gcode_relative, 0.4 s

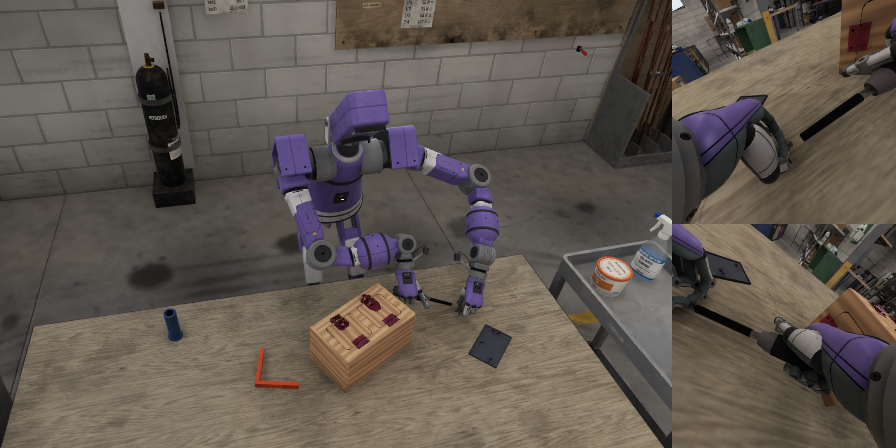R 426 139 28, 0 0 -100, 98 -18 0, 0, tips 65 96 78, 21 30 73, 6 27 62, -11 24 58. L 485 314 3, -5 -27 -96, -96 28 -3, 0, tips 19 -40 106, 19 -54 107, 7 -45 63, -10 -42 57. Base. Camera 1486 -469 1386, -73 23 -64, 27 96 3

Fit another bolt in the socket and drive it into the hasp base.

T1 G91 G1 X-4.7 Y6.7 Z-32.1 A3.3 B-0.6 C-4.7 S0.0
T2 G91 G1 X-1.6 Y-1.1 Z-8.6 A0.0 B-0.1 C-2.8 S0.0
